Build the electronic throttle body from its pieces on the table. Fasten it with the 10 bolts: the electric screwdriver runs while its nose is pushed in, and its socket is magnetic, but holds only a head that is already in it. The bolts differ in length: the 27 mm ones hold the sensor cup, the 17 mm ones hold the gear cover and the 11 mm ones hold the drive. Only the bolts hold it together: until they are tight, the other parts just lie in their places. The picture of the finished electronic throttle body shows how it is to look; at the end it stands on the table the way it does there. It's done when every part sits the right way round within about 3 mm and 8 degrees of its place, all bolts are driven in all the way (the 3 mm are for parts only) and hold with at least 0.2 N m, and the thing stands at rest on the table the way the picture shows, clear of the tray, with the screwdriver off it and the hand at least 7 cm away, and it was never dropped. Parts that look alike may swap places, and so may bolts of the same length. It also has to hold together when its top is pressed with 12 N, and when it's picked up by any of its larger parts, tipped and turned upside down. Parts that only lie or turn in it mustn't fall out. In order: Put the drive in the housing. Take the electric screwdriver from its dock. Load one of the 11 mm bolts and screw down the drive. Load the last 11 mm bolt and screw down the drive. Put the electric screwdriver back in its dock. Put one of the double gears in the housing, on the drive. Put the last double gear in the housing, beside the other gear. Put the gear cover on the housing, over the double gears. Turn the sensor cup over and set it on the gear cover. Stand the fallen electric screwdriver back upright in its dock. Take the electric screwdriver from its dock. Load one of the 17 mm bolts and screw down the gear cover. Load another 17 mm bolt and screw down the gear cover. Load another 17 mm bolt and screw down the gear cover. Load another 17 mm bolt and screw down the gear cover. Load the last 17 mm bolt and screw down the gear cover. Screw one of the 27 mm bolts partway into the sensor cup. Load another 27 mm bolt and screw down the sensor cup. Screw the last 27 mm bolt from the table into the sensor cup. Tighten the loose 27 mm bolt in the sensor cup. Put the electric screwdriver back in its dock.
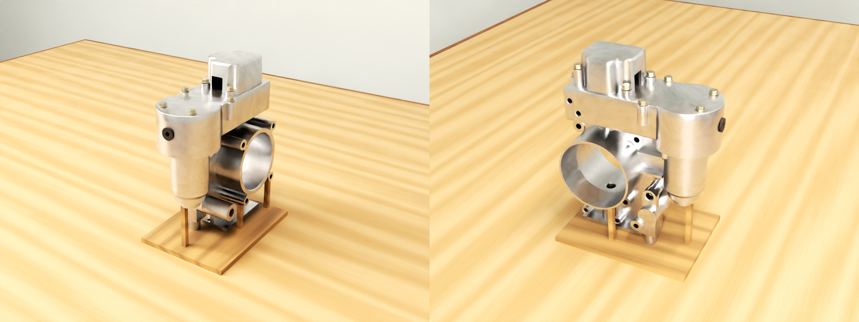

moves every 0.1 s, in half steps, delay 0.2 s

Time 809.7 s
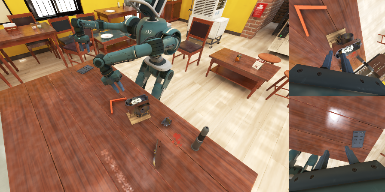C544 R375626512501600500405501532050e396594581 L462637400544589487589455494027e511572412

L490498501500506494497
hold
hold
hold
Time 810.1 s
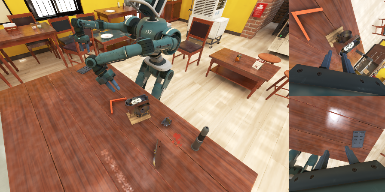C544 R375626512501600500405501532050e396594581 L457636401552584484582446484030e501575418

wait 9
B500501500
B500503500
B500507500
B500511500
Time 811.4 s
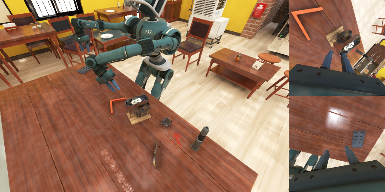C544 R375626512501600500405501532050e396594581 L457636401552584483583446485028e501574418

B500514500
B500518500
B500521500
B500524500
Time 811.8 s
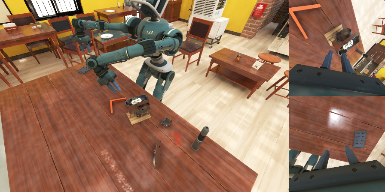C544 R378626509501600500405501532050e399594578 L459636398552584484583446485028e504574415

B500527500
B500530500
B500532500
B500534499
